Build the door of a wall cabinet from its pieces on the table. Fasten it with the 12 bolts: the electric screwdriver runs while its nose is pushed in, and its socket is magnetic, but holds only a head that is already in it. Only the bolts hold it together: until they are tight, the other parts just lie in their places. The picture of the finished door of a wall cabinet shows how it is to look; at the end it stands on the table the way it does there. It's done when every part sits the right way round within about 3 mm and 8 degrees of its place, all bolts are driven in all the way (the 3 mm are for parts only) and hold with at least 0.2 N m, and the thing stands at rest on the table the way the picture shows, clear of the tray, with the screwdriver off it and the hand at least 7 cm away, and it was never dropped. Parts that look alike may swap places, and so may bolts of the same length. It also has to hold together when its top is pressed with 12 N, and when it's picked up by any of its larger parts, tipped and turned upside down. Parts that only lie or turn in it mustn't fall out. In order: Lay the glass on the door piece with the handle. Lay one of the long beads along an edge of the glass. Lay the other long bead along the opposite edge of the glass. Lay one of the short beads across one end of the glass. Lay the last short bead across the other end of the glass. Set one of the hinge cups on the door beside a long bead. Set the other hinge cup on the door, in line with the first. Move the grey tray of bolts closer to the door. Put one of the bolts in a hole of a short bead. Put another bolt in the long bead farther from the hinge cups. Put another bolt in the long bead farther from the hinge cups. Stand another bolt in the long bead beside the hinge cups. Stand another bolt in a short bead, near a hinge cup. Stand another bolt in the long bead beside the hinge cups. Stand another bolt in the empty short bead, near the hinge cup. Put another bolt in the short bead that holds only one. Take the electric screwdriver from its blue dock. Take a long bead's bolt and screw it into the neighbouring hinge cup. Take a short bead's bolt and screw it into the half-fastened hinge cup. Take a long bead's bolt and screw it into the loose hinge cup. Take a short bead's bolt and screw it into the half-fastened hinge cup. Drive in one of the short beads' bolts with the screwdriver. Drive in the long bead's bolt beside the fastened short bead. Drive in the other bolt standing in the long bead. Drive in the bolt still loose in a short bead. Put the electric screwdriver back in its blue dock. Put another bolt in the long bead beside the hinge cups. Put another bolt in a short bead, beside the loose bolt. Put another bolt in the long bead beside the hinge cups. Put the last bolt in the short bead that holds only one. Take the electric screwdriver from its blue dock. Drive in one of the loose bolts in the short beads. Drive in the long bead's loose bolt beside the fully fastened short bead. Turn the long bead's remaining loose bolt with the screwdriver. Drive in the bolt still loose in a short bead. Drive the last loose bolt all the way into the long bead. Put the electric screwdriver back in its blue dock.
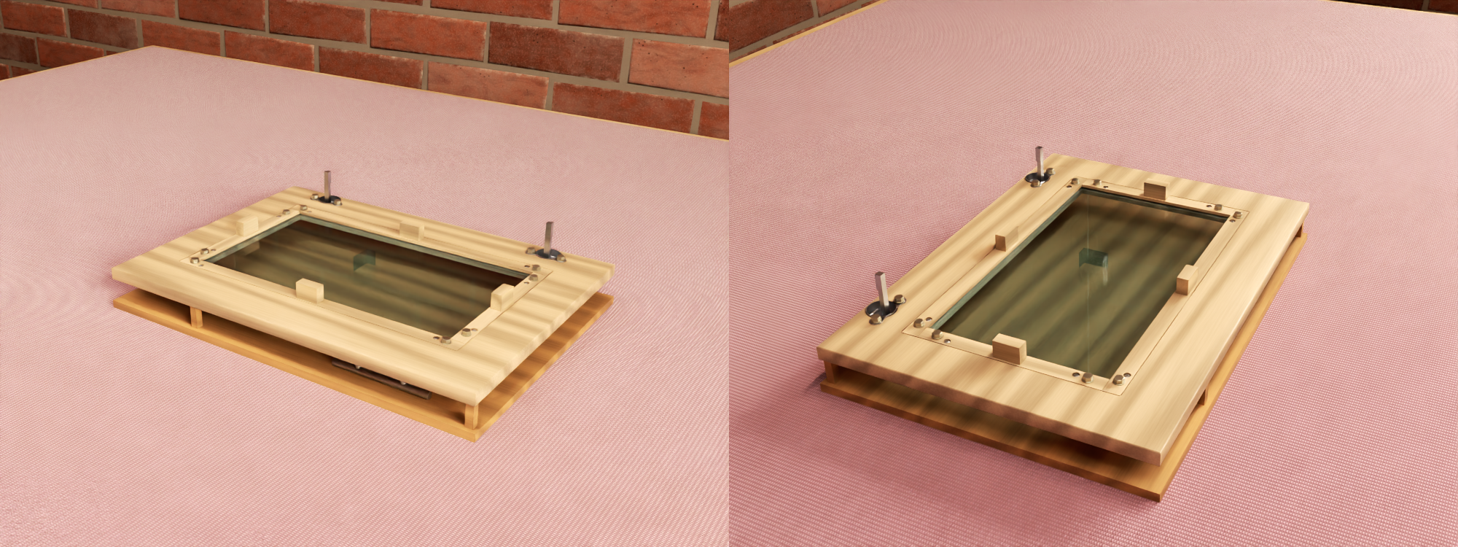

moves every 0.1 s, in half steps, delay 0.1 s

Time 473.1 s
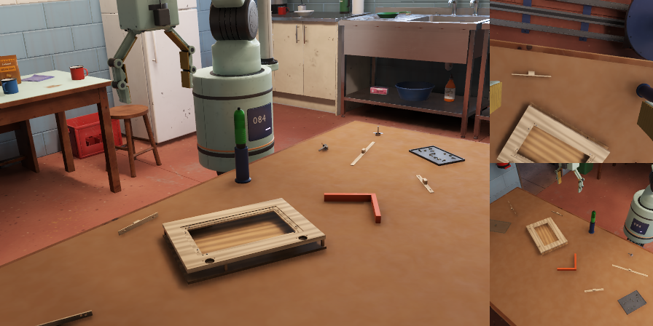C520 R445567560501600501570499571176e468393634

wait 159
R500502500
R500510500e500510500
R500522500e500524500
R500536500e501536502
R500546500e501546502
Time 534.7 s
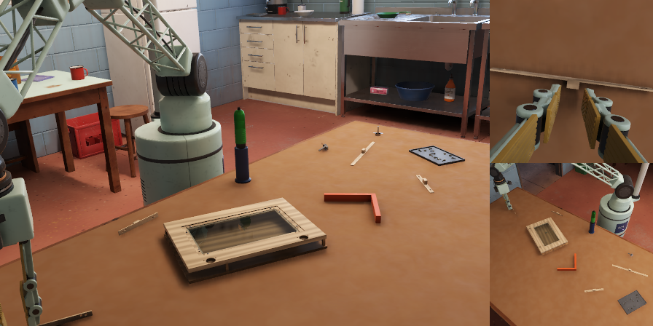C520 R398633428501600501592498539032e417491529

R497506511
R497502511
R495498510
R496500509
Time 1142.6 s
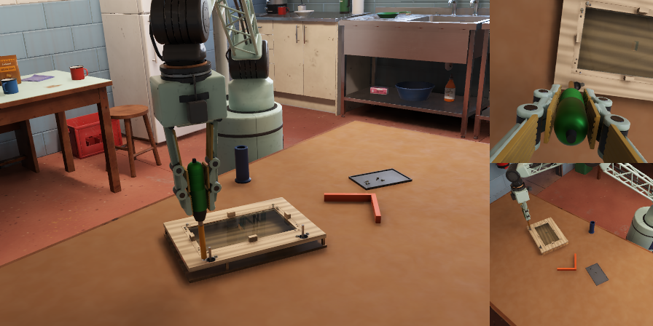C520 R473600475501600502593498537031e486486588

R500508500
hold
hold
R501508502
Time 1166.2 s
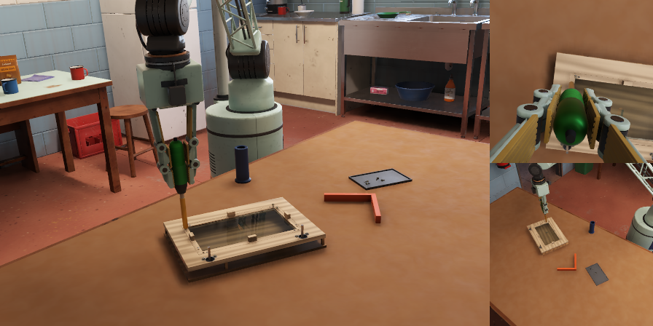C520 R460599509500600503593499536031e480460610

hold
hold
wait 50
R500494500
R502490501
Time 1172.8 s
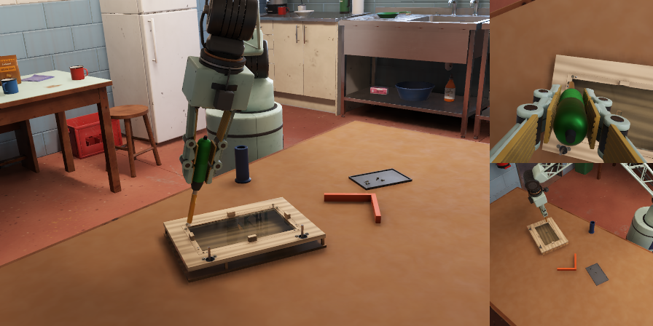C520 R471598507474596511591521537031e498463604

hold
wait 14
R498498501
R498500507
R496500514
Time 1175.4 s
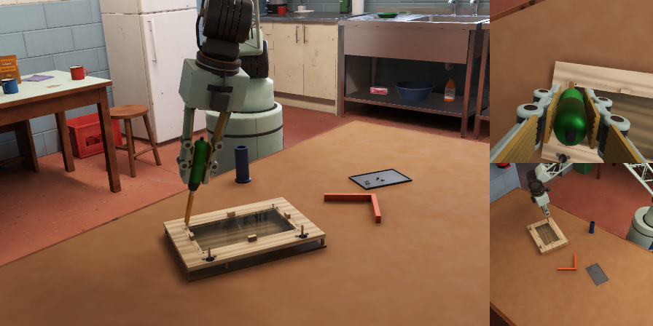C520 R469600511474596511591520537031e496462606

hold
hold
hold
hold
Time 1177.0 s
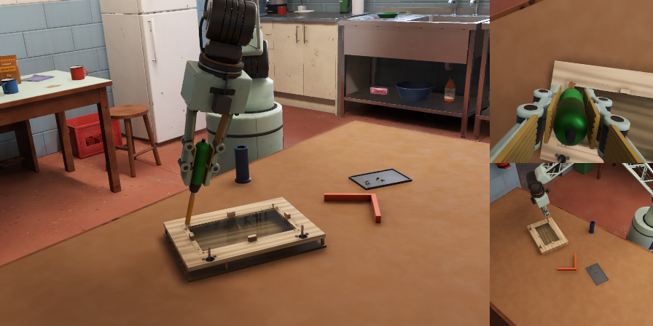C520 R470601510473596511590521537031e497462605

R494500502
hold
hold
hold
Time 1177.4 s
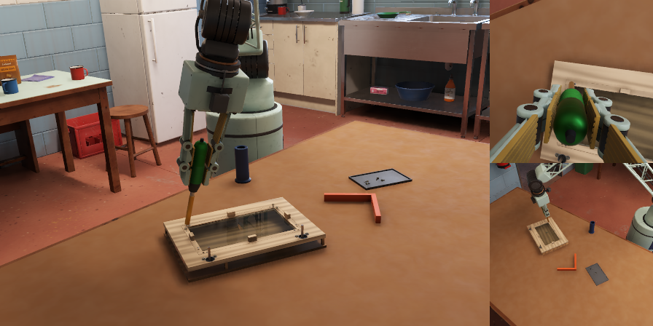C520 R469600511475596510591520537031e496462606

hold
hold
hold
R495500504499500496500
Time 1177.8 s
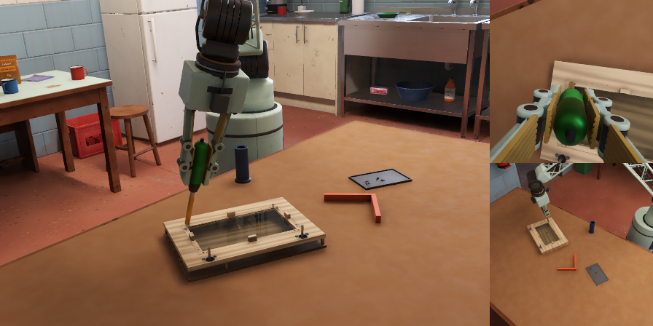C520 R469600511475596510591520537031e496462606

R489500505498500492500
R481498508496500485500
R477498507494500481500
R473498508494500479500
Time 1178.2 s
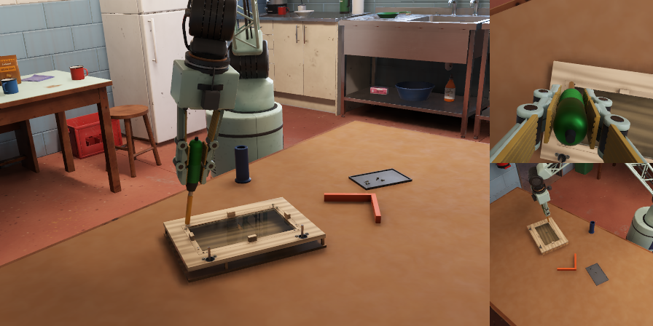C520 R467600512482598508592514537031e493460608

R473498506494500479500
R474496505496500480500
R478496504497500484500
R487496504
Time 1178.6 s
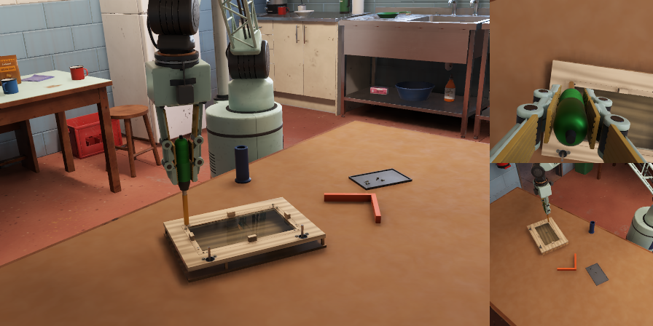C520 R461600513499600504593499536031e481457612

hold
hold
hold
hold
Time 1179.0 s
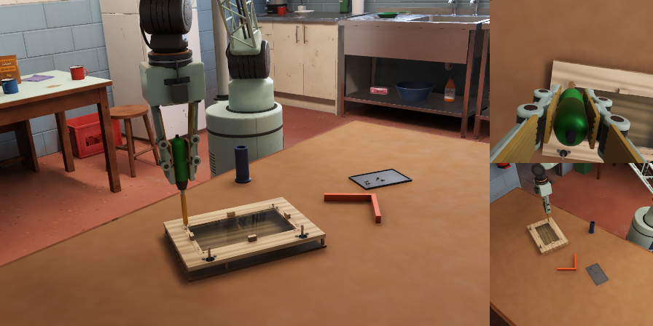C520 R461599513499600504593500537031e481457613

hold
hold
hold
hold
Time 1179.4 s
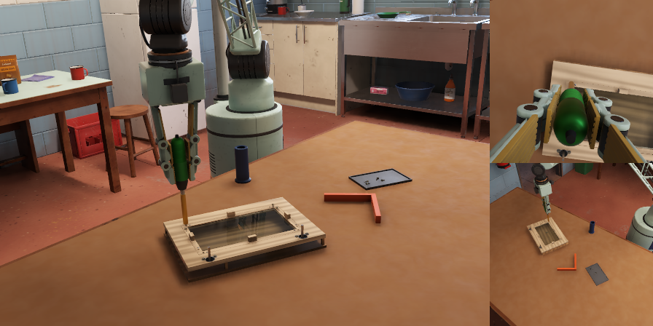C520 R460599513499600504593499536031e481457613

R500500500
R498502501
R498504501
R501506502
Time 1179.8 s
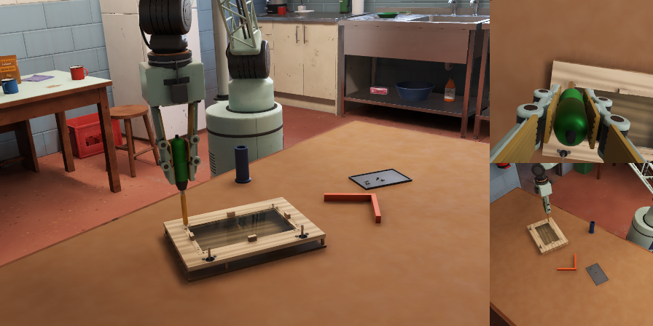C520 R460599513499600504593499536031e481457612

R501508502500500500500
R501508502
hold
hold
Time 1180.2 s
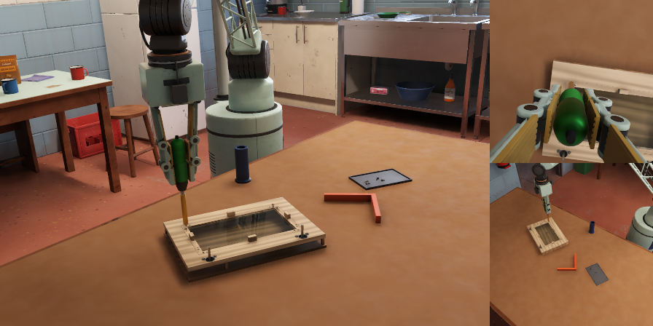C520 R460600513499600503593499536031e480457613

R500506500
R500506500
R500508500
R501508502
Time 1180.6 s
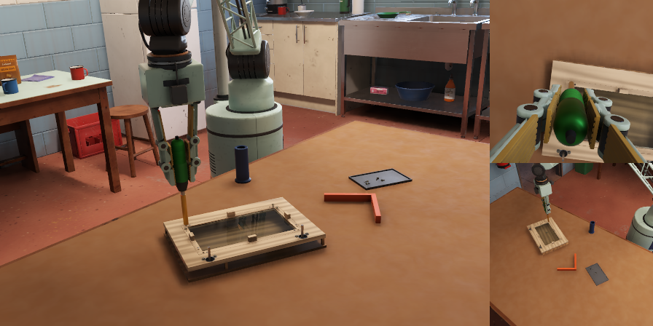C520 R461600513500600503593499536031e480457612

hold
R501508502
hold
hold
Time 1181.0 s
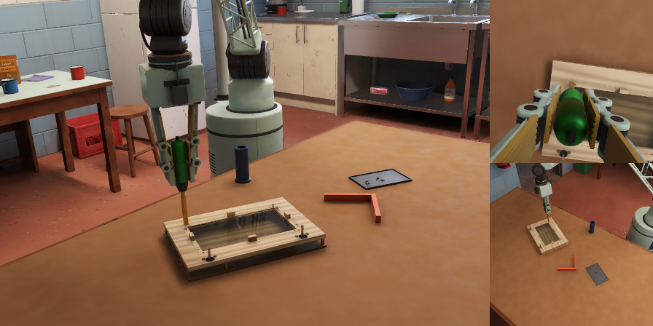C520 R461600513499600503593499536031e481457612

hold
hold
R500508500
hold
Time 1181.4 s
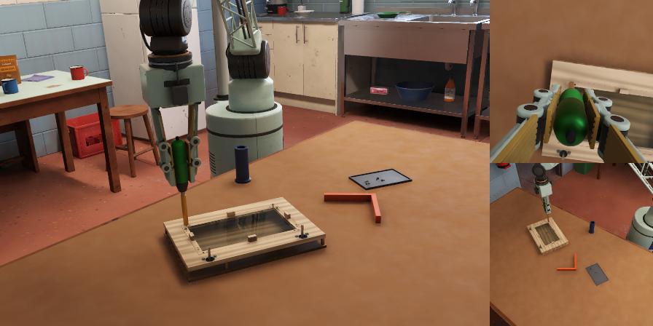C520 R461600513499600503593499536031e481457612

hold
R501508502
hold
R502508499
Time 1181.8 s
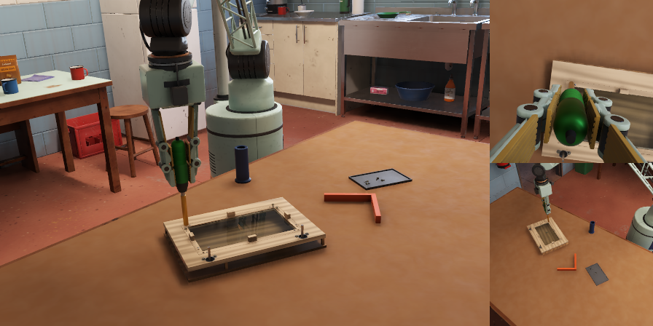C520 R461601513499600503593499536031e481457612

hold
hold
R500508500
R500508500
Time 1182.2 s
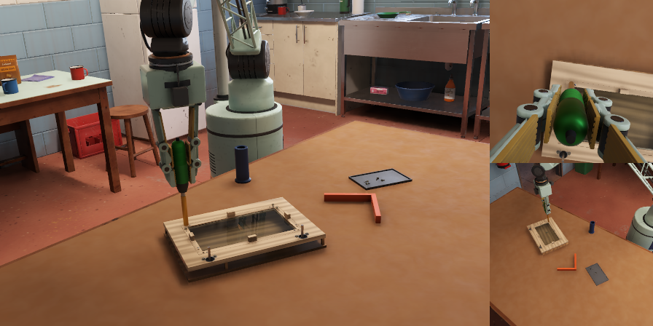C520 R461601513499600504593500537031e481458612

hold
hold
hold
hold
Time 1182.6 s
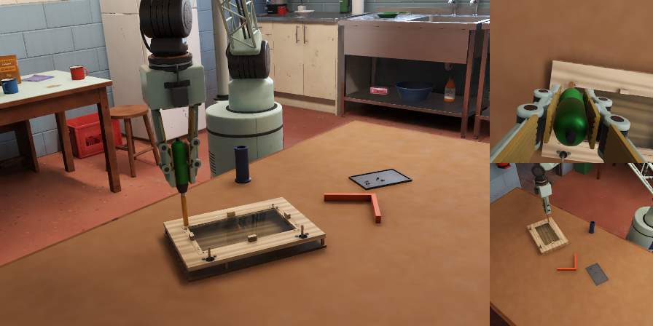C520 R461601513499600504593499537031e481458612

R500508500
hold
hold
hold
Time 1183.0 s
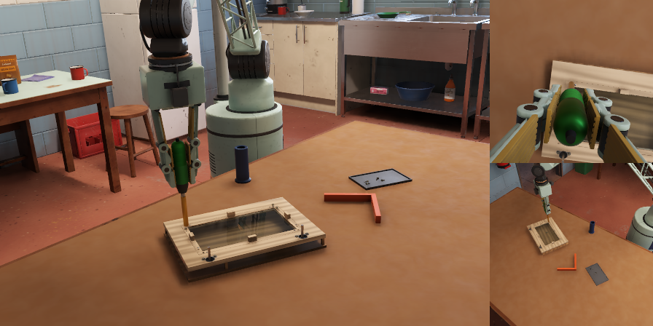C520 R461601513499600504593499537031e481458612

R500506500500502500500
hold
hold
hold
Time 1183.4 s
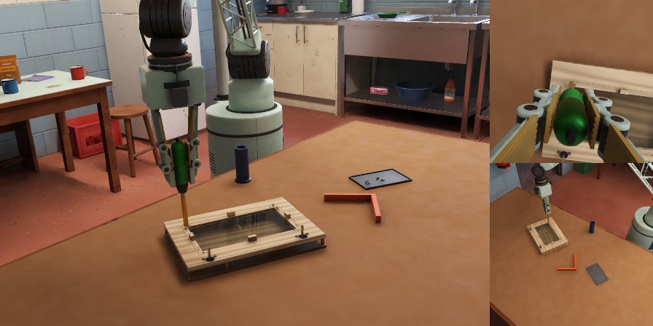C520 R461601513499600504593499536031e480458612

hold
hold
hold
hold
hold
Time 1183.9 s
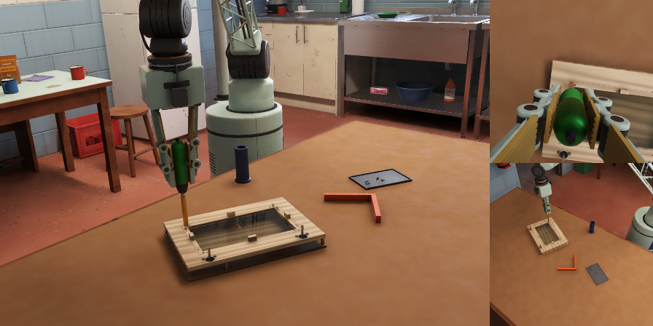C520 R461601513499600504593499536031e480458612

hold
hold
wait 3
R500500500
R501494502
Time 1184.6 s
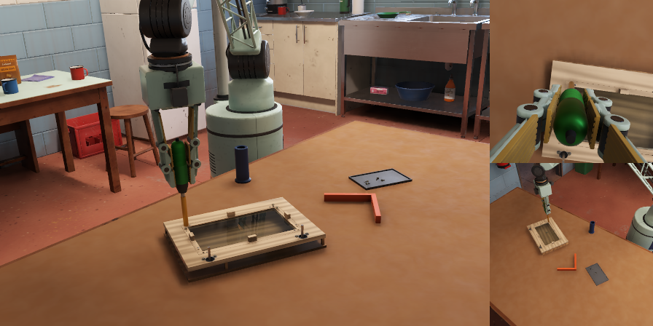C520 R461601513499600504593499536031e480458612

R501494504
R501494504
hold
hold
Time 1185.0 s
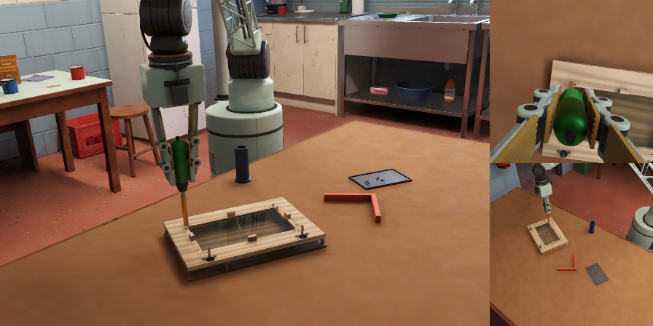C520 R461600514499600503593500536031e481457613

R502494499
hold
R499498498
R498498499
